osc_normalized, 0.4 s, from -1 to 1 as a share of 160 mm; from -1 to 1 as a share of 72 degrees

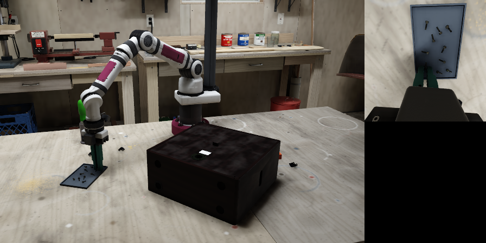R 270 -413 15, 0 0 -100, -58 -81 0, 6. Camera 1333 -389 553, -91 24 -34, 26 97 0

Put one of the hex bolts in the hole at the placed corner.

[-0.001, 0.002, 0.134, 0.002, -0.005, 0.000, 1.00]
